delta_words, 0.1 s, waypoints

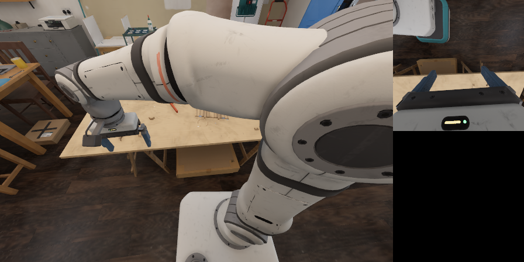R -220 362 243, -1 100 0, -99 0 -15, 110. Base. Head 0 50. Camera 672, 0 77 64, 100 0 0

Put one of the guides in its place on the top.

R right 34 away 37 cw 6 B507500508 E501498
